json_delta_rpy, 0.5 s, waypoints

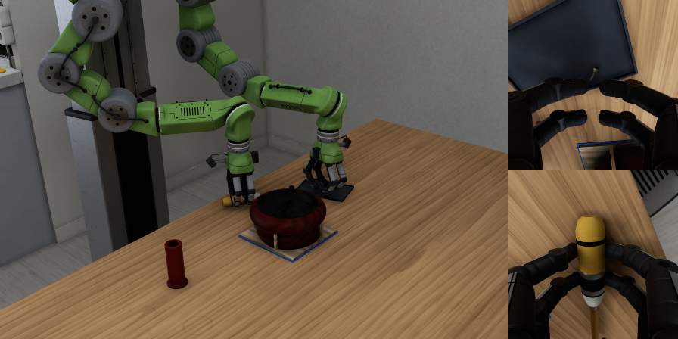R 332 1 19, 0 -1 -100, -74 67 0, 22, tips 19 -21 145, 18 18 144, -18 18 144, -18 -20 145. L 520 141 28, -3 -8 -100, 94 -33 0, 10, tips 18 13 130, 18 -13 130, -18 -14 130, -18 14 130. Base. Camera 1258 -1321 883, -50 75 -43, 84 54 -4

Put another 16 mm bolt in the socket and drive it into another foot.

{"right": {"position": {"x": -0.3, "y": 0.6, "z": 12.9}, "rotation": {"roll": -0.3, "pitch": 0.1, "yaw": -0.5}, "grip": 0.06, "thumb": {"thumb_x": -0.1, "thumb_y": 27.1, "thumb_z": -13.6}, "index": {"index_x": 0.0, "index_y": -36.0, "index_z": -20.0}, "middle": {"middle_x": 0.0, "middle_y": -37.0, "middle_z": -21.0}, "ring": {"ring_x": 0.0, "ring_y": 39.6, "ring_z": -22.9}}, "left": {"position": {"x": -0.6, "y": -0.1, "z": 0.5}, "thumb": {"thumb_x": 0.0, "thumb_y": 0.1, "thumb_z": 0.0}, "index": {"index_x": 0.0, "index_y": -0.1, "index_z": -0.1}, "middle": {"middle_x": 0.0, "middle_y": -0.1, "middle_z": -0.1}, "ring": {"ring_x": 0.0, "ring_y": 0.1, "ring_z": -0.1}}, "base": {"forward": 0.0, "left": 0.3, "turn_left": 0.0}}
